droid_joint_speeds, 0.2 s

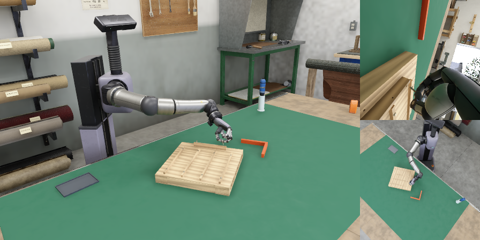R joints 89 40 81 71 -146 -85 35, 627 -333 80, -19 -72 -66, 97 -24 -2, 0, tips 15 34 90, 16 45 91, 5 37 58, -8 35 51. Torso joints 652. Base. Camera 590 -1502 654, -12 92 -37, 99 11 -4

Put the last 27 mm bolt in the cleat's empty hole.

[0.00, -0.28, -0.40, -0.21, -0.13, -0.09, 0.00, 1.00, 0.000, 0.000, 0.000, 0.000, 0.000, 0.000, 0.000, 0.000, 0.000, 0.000, 0.000, 0.000, 0.048, 0.000, 0.000, 0.00]
